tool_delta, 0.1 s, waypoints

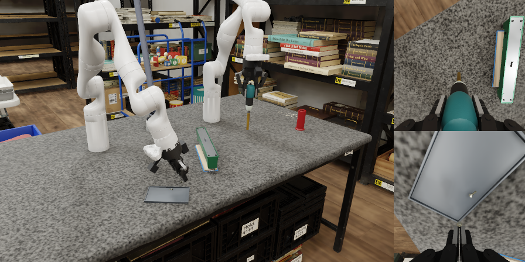R -45 569 1001, 33 93 16, -53 4 84, 1. L 223 345 1312, 0 100 1, -99 0 -14, 36. Camera 628, 0 37 93, 100 -1 0

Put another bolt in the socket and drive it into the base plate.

R497512498498496482499 L500500499500500500491
